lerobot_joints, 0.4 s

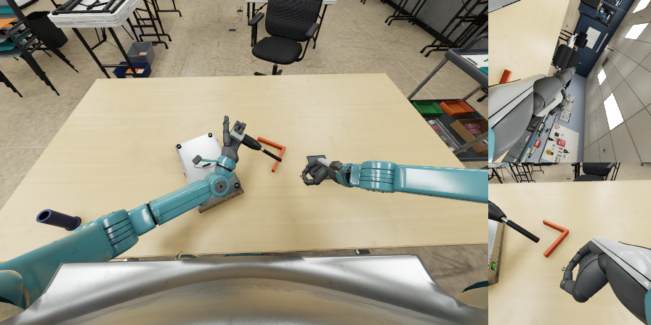R joints 72 69 -109 121 27 -30 117, 393 -208 841, -9 64 -76, 92 -25 -31, 0, tips 18 38 106, 19 51 108, 6 45 62. L joints 33 15 -67 79 72 43 114, 531 -9 990, 38 -47 80, -87 11 48, 0, tips 66 -94 80, 22 -43 78, 5 -40 76. Torso joints 326. Base. Head -1 58. Camera 131 -2 1368, 53 -1 -85, -2 -100 0
{"right_j1.pos": 72.3, "right_j2.pos": 69.4, "right_j3.pos": -108.9, "right_j4.pos": 121.3, "right_j5.pos": 26.6, "right_j6.pos": -30.1, "right_j7.pos": 117.5, "right_grip.pos": 0, "right_thumb_x.pos": 18.3, "right_thumb_y.pos": 38.5, "right_thumb_z.pos": 105.9, "right_index_x.pos": 19.3, "right_index_y.pos": 50.7, "right_index_z.pos": 107.9, "right_middle_x.pos": 6.5, "right_middle_y.pos": 45.1, "right_middle_z.pos": 62.4, "left_j1.pos": 32.7, "left_j2.pos": 15.5, "left_j3.pos": -66.7, "left_j4.pos": 78.7, "left_j5.pos": 71.8, "left_j6.pos": 43.0, "left_j7.pos": 114.1, "left_grip.pos": 0, "left_thumb_x.pos": 66.5, "left_thumb_y.pos": -94.4, "left_thumb_z.pos": 80.1, "left_index_x.pos": 21.5, "left_index_y.pos": -42.9, "left_index_z.pos": 78.3, "left_middle_x.pos": 4.7, "left_middle_y.pos": -40.3, "left_middle_z.pos": 75.8, "t1.pos": 326.4, "forward.pos": 0.0, "left.pos": 0.0, "turn_left.pos": 0.0, "pan.pos": -1.2, "tilt.pos": 57.7}

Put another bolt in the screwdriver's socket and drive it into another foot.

{"right_j1.pos": 71.1, "right_j2.pos": 69.3, "right_j3.pos": -107.9, "right_j4.pos": 121.4, "right_j5.pos": 24.6, "right_j6.pos": -29.1, "right_j7.pos": 118.6, "right_grip.pos": 0, "right_thumb_x.pos": 20.2, "right_thumb_y.pos": 47.7, "right_thumb_z.pos": 100.9, "right_index_x.pos": 21.2, "right_index_y.pos": 41.3, "right_index_z.pos": 101.9, "right_middle_x.pos": 6.5, "right_middle_y.pos": 44.4, "right_middle_z.pos": 63.0, "left_j1.pos": 32.6, "left_j2.pos": 15.5, "left_j3.pos": -66.5, "left_j4.pos": 79.0, "left_j5.pos": 72.1, "left_j6.pos": 42.7, "left_j7.pos": 113.9, "left_grip.pos": 0, "left_thumb_x.pos": 64.5, "left_thumb_y.pos": -95.5, "left_thumb_z.pos": 80.2, "left_index_x.pos": 22.4, "left_index_y.pos": -43.7, "left_index_z.pos": 72.8, "left_middle_x.pos": 4.9, "left_middle_y.pos": -42.1, "left_middle_z.pos": 70.2, "t1.pos": 326.4, "forward.pos": 0.0, "left.pos": 0.0, "turn_left.pos": 0.0, "pan.pos": -1.2, "tilt.pos": 57.7}
